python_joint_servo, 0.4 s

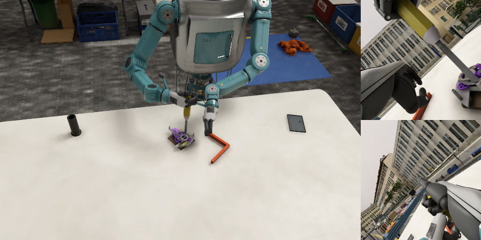R joints 23 36 -11 98 121 -44 12, 522 -161 1003, -8 100 4, 99 8 9, 0, tips 67 94 80, 22 37 68, 6 34 58. L joints 63 -7 -90 63 -26 -56 95, 609 -144 831, 62 -18 -77, -74 21 -64, 3, tips 18 -34 107, 19 -61 108, 7 -43 74. Torso joints 262. Base. Camera 1457 -477 1876, -67 16 -72, 20 98 4
right.servo_j([0.406, 0.625, -0.193, 1.713, 2.119, -0.767, 0.208])
right.gripper.move(0.000)
right.move_thumb(0.067, 0.094, 0.080)
right.move_index(0.022, 0.037, 0.068)
right.move_middle(0.006, 0.034, 0.058)
left.servo_j([1.105, -0.118, -1.568, 1.103, -0.459, -0.979, 1.661])
left.gripper.move(0.003)
left.move_thumb(0.018, -0.034, 0.107)
left.move_index(0.019, -0.061, 0.108)
left.move_middle(0.007, -0.043, 0.074)
torso.move(0.262)
base.move(0.000, 0.000, 0.000)

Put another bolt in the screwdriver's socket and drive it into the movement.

right.servo_j([0.391, 0.589, -0.185, 1.667, 2.143, -0.794, 0.172])
right.move_thumb(0.064, 0.096, 0.080)
right.move_index(0.023, 0.040, 0.062)
right.move_middle(0.005, 0.038, 0.055)
left.servo_j([1.108, -0.122, -1.566, 1.094, -0.455, -0.974, 1.659])
left.move_thumb(0.018, -0.033, 0.107)
torso.move(0.260)
